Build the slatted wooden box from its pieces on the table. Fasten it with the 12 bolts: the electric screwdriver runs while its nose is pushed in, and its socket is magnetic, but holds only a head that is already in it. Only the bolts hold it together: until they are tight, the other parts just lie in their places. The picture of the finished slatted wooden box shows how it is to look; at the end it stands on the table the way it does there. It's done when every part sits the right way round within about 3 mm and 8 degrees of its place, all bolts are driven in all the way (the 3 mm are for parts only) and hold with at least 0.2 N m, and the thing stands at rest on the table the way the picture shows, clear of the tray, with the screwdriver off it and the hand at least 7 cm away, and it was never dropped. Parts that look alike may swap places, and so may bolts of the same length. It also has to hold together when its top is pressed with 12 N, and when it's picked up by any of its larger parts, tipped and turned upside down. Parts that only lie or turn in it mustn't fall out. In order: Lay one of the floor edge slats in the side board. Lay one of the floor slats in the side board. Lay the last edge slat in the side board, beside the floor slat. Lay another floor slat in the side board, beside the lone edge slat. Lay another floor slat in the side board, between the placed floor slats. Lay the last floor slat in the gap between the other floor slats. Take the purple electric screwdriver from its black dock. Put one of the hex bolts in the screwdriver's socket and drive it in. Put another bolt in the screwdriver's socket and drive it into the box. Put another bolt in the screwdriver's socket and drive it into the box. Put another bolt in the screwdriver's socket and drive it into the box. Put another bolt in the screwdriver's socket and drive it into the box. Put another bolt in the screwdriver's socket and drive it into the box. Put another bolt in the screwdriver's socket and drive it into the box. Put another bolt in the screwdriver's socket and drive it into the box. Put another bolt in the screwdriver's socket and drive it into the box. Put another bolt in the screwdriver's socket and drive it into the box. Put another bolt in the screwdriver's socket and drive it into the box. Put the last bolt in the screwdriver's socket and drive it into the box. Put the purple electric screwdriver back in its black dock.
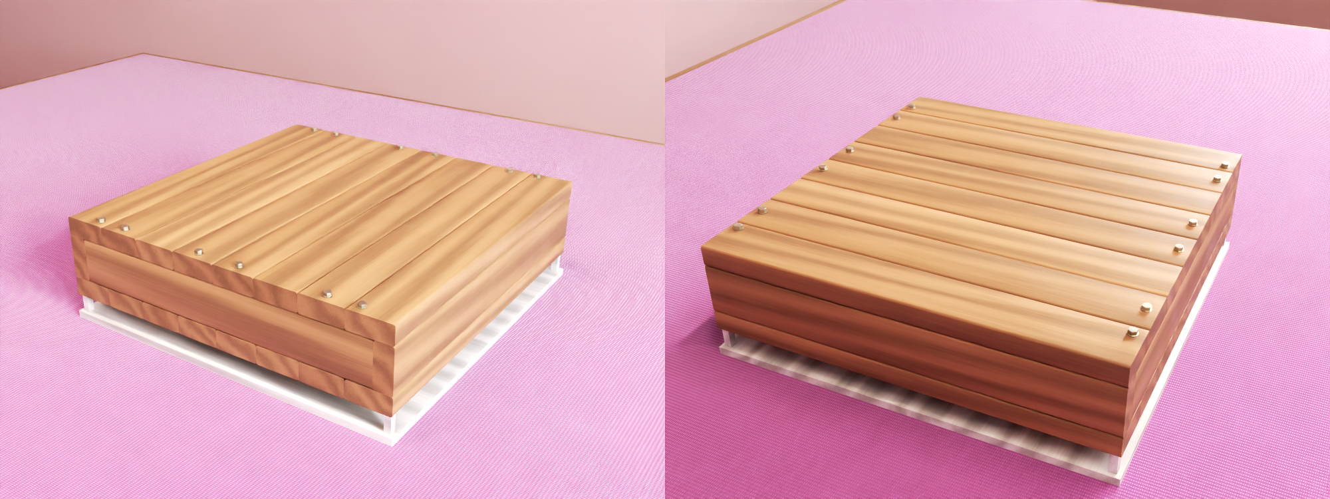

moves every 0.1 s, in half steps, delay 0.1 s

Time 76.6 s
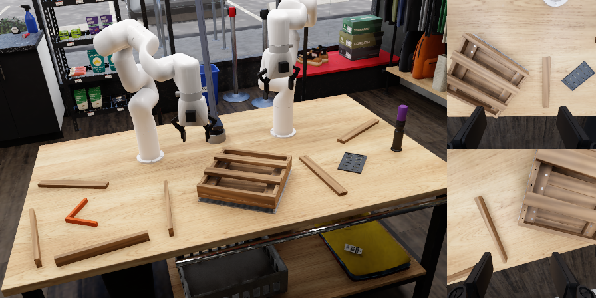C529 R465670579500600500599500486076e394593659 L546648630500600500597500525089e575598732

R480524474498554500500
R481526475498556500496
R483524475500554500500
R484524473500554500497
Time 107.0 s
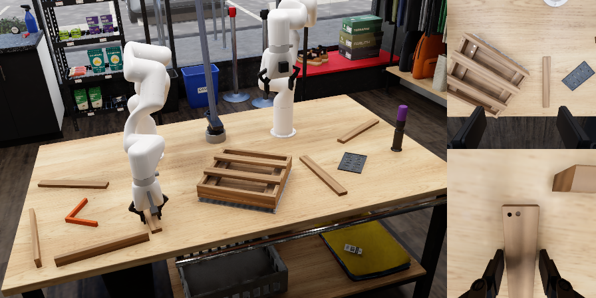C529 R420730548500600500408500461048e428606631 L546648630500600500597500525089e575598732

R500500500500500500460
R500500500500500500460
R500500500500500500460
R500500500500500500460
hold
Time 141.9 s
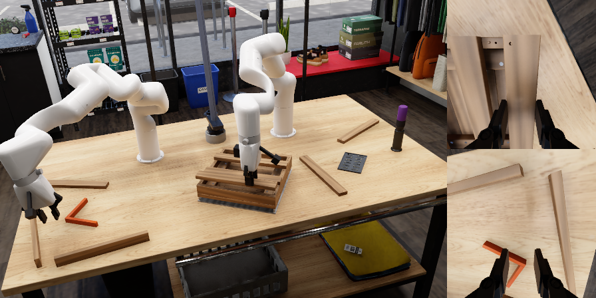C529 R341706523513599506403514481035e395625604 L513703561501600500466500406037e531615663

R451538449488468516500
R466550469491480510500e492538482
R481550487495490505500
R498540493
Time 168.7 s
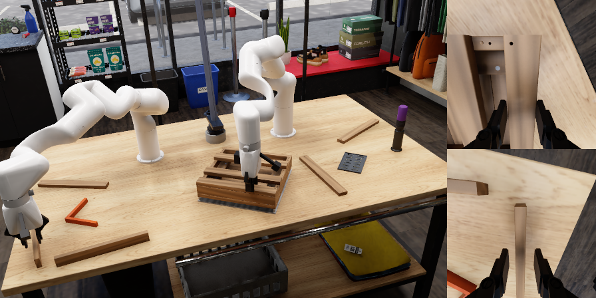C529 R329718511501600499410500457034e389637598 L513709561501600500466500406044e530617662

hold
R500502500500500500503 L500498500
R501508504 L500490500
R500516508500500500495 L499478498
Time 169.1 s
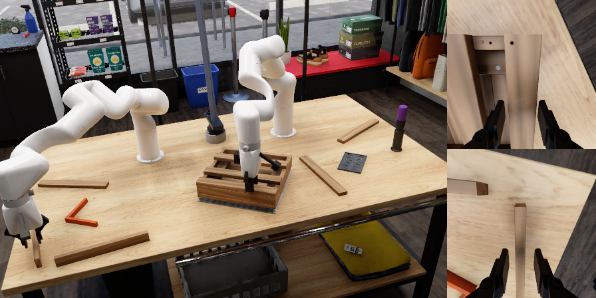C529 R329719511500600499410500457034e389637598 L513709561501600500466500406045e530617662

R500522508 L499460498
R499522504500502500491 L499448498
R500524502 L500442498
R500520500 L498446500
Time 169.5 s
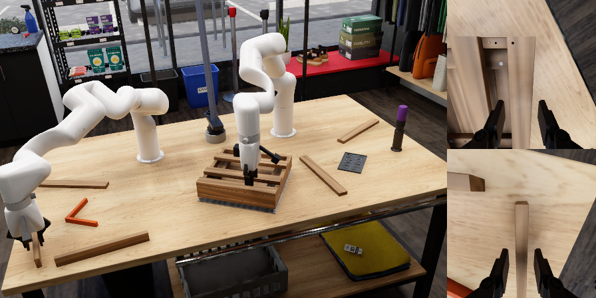C529 R329723512501600499409500458034e390637598 L513700560501600499466500406045e531615663

R500512500 L500458502
L500464500
R502502499 L502484500
R500502498
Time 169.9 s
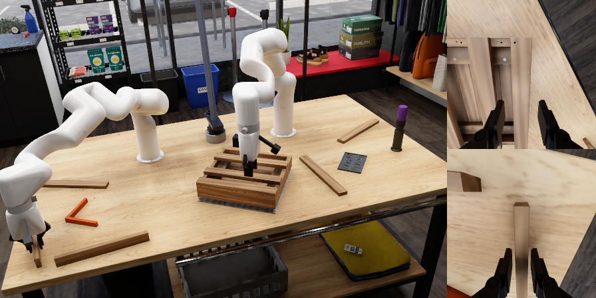C529 R329725512501600499409500458025e390639597 L513692560501600500466500406045e532613664

R500502498 L500500500
R500502500
hold
R500500500500500500474
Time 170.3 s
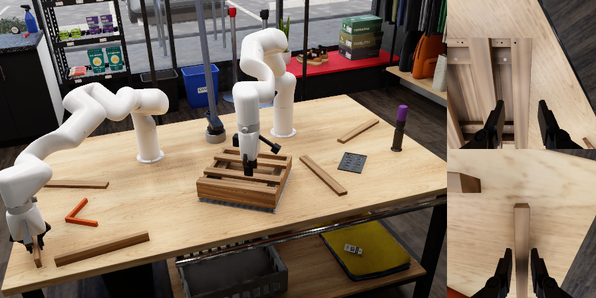C529 R329726512500600499409500458025e390639597 L513692560501600500467500406045e532613664

hold
hold
R500500500
hold
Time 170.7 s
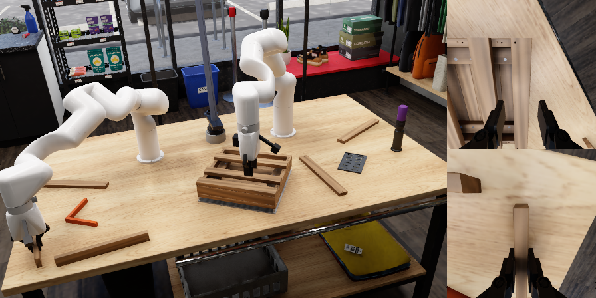C529 R329726512501600499409500458015e390639597 L513692560501600500466500406045e532613664

hold
hold
hold
hold
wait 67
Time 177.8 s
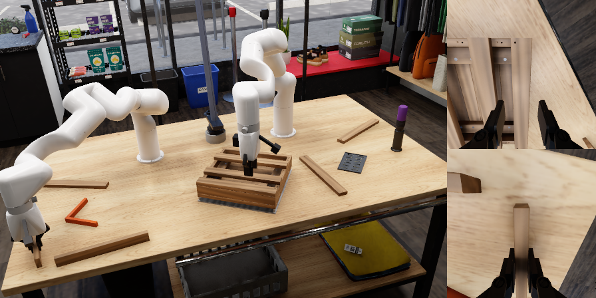C529 R329726512500600499409500458015e390639597 L513692560501600500466500406045e532613664

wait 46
R500494500 L503496505500500502500
R500482502 L504490516495504505500
R503464505500502500500 L507480529489508512505
R510444509502506500500 L509472546482514516500
R527444517504512499500 L519464558476518521504
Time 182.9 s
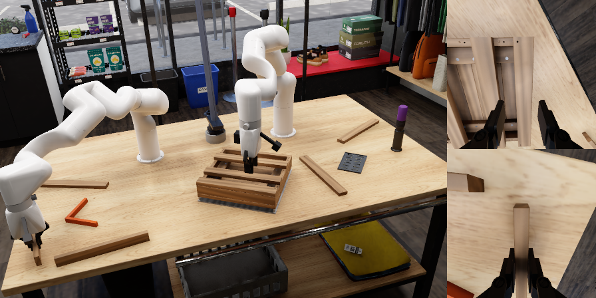C529 R329722513501600499409500458015e390637598 L513690564497600496464496407045e535608669

R547454528507522498500 L520456571471522524500
R561470538509530496500 L524456576467522525500
R570480544510536494500e551462521 L525454580465524524500
R571484544512536495500 L523456582465522524504
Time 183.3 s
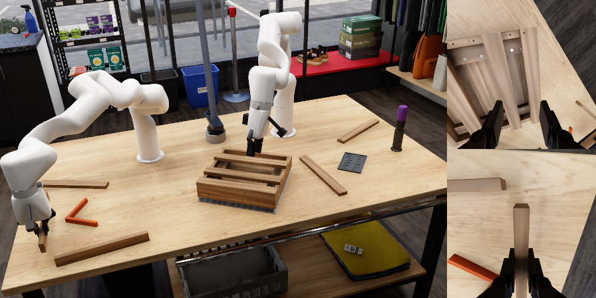C529 R338713518503600503404503472015e397628602 L518681577479595478454471416049e553595690

R572488549512538495500 L523454584463522524500
R570486548511536497500 L519458581464520520500
R571484548511536497500 L518458577462520520500
R571484546513536497500 L506472557469516515500e590540570
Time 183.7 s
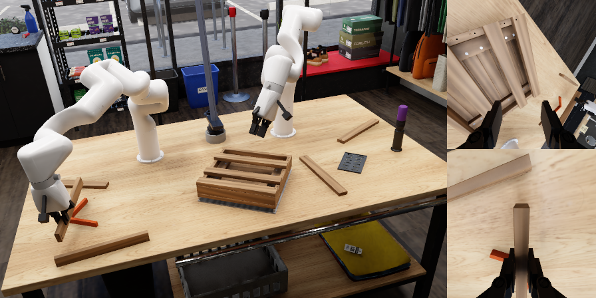C529 R353710528508599508400508500015e407620608 L522671594460582459449443436054e579595713

R567486545513536497500 L493502521483508510500
R570486544513536497500 L481522495493504504500
R571484544515536498500e531476534 L483528486498502501500
R573484545515536498500 L489518485
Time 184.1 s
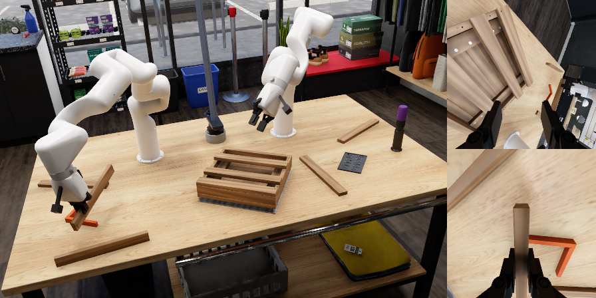C529 R367707537513598513404509527015e414613616 L521670600450571451449430450053e591600719

R574484543515534498500 L496510493
R574484543515534499500
R578486544516534500500 L500500500
R575484545516536500500e519480542
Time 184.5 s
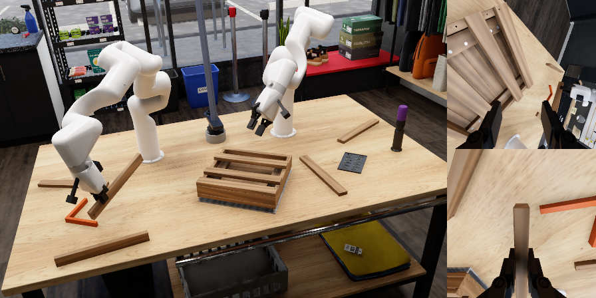C529 R383704547518597519415506552015e419607624 L520672598450571450449429451053e590599715

R570484548516536500500
R572484551518534500500
R569482548518534500500 L500500500
R570484544518534500500
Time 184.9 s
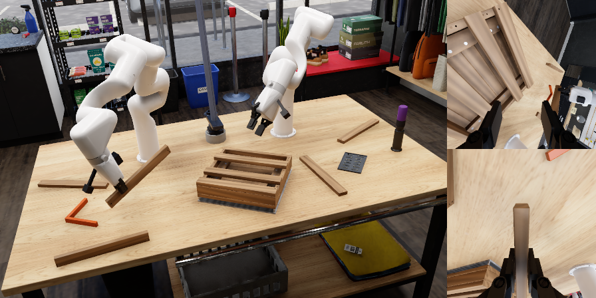C529 R398700556523594524431499573015e421602634 L520672598450571451449429451053e590599715

R570486540518534502500
R576488541520534503500e497486536
R572486541520532503500
R574482541520532503500
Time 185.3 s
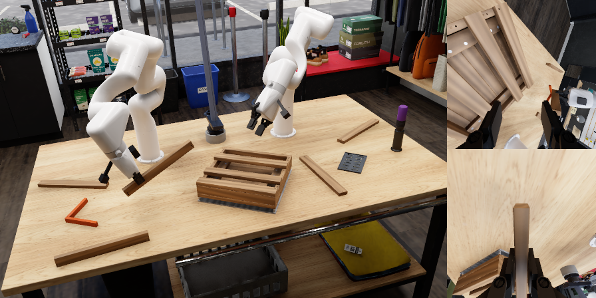C529 R413698565528592529452488587015e419598643 L520672598450571451449429451053e590599715

R575482539519532505500
R577484538519532505500
R575488537521532505500e483492520
R580488536522534503500
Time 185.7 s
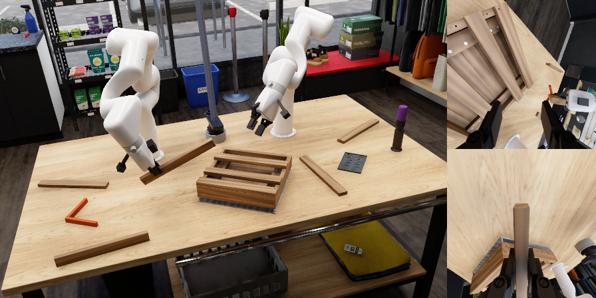C529 R429694573532588534474474593015e414595650 L520672598450571451449429451053e590599715

R581488539521532505500e476494515
R577488540521532505500e500496518
R574486543521528505500
R571484546523530506500
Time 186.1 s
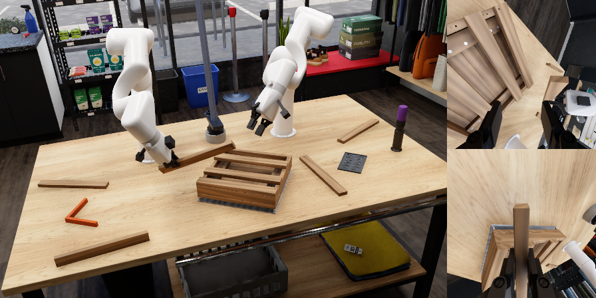C529 R445692581538584538498459591015e412594653 L520672598450571450449429451053e590599715

R569482546523530508500
R568484550523530508500
R564484549523528506500
R565484555525528506500e532510539
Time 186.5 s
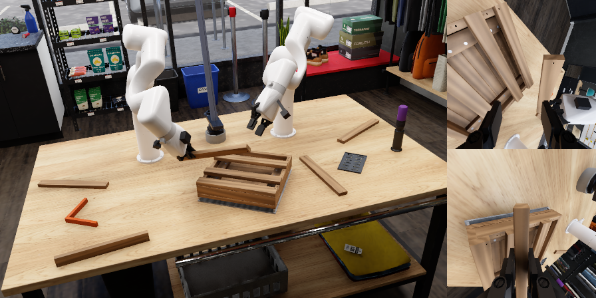C529 R460689591542580543520446582015e424596661 L520672598450571451449430451053e590599715

R563484555525528508500
R566484559525528508500
R564482557525528508500
R559476554523524508500e514512545
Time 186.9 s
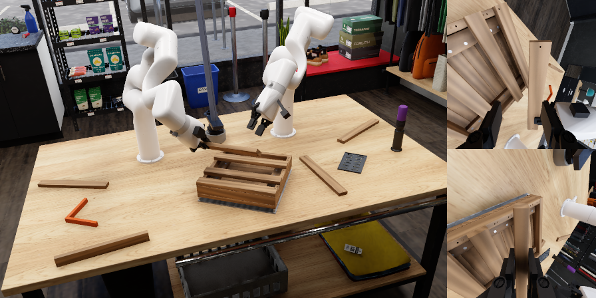C529 R474686603546575547539435565015e432599671 L520672598450571451449429451053e590599715

R552468550516516504500
R539466541508510500500
R529470532504504499500
R516480518
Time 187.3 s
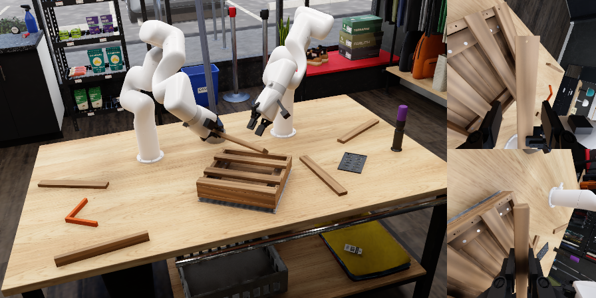C529 R484680612550572549550430552015e435602682 L520672598450571451449429451053e590599715

hold
hold
R500500500
hold
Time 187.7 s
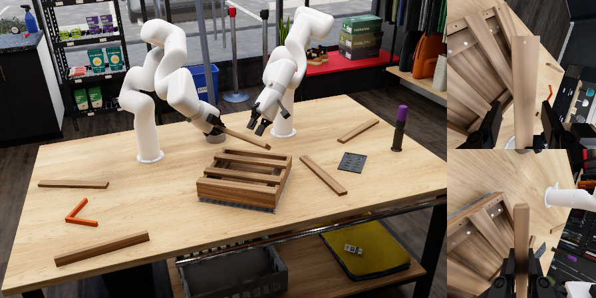C529 R487677616550571549550430550015e435603684 L520672599450571450449430451053e590599715

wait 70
L500500500500500500503
L497504497500500500503
L490508491500500500495
L486512488
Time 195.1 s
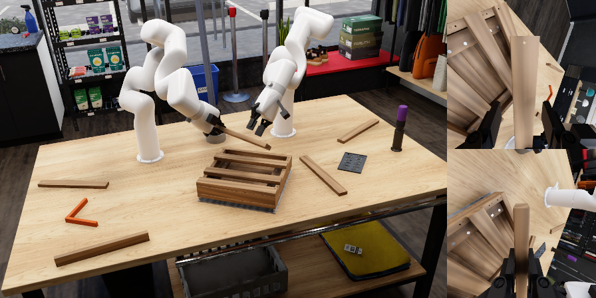C529 R487677616550571549550430550015e435603684 L519673598450571451449430451057e590599715

L489514485500498500490
L489516487
L489512487
L490508491
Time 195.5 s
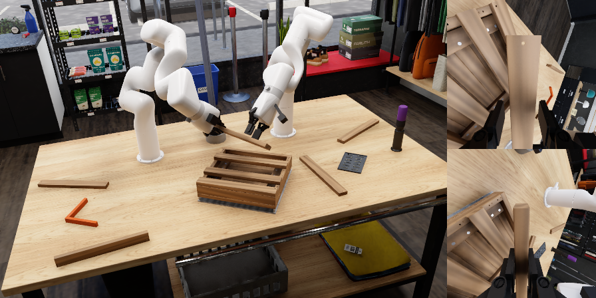C529 R487677616550571549550430550015e435603684 L516676595450571450449430450046e588597709

L495504495
hold
L500500498
hold
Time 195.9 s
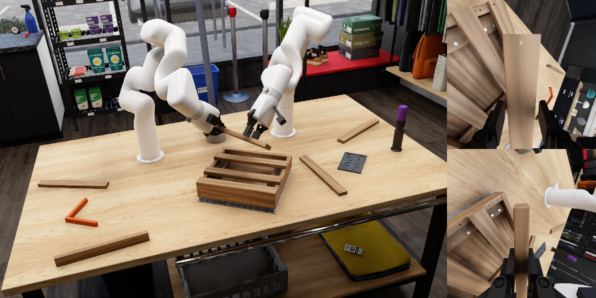C529 R487677616550571549550430550015e435603684 L515676594450571450449430450046e587597707

hold
L500502502500500500460
L500502502500500500460
L500500502500500500460
L500498500500500500460
L500500500500500500490
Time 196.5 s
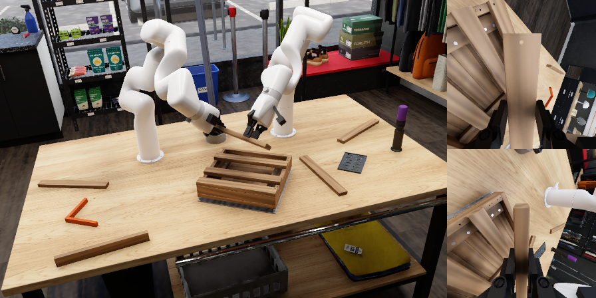C529 R487677616550571549550430550015e435603684 L515677594450571450449430450037e587597707

L500500500500500500490
L500500500500500500490
hold
hold
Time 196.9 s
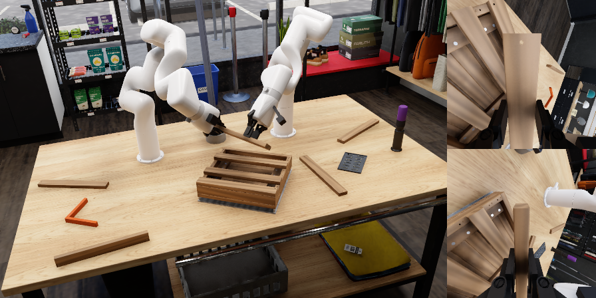C529 R487677616550571549550430550015e435603684 L515677594450571450449430450037e587597707

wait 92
R500500500500500500518
hold
hold
hold
hold
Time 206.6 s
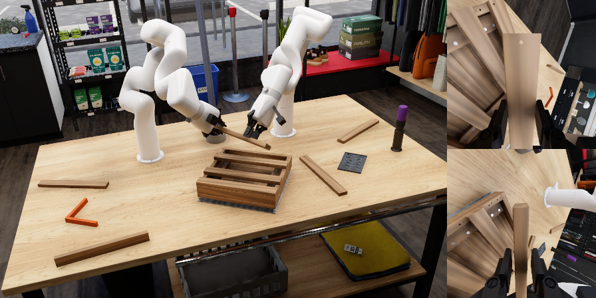C529 R487677616550571549550429550031e435603684 L515677594450571450449430450037e587597707

hold
R498498500
R491490494
R483478486
